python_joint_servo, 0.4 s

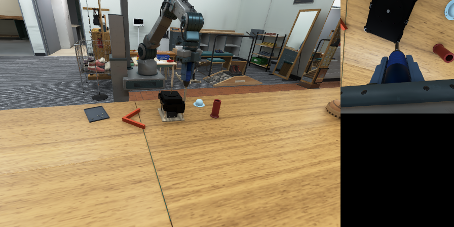R joints 66 40 -29 70 19 74 -29, 134 -601 230, 0 -1 -100, 92 40 -1, 33. Torso joints 453. Base. Camera -184 -1333 458, 28 84 -47, 95 -29 6
arm.servo_j([1.157, 0.697, -0.510, 1.230, 0.330, 1.290, -0.498])
arm.gripper.move(0.033)
torso.move(0.453)
base.move(0.000, 0.000, 0.000)

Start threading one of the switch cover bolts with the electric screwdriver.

arm.servo_j([1.158, 0.703, -0.508, 1.233, 0.331, 1.290, -0.499])
arm.gripper.move(0.023)
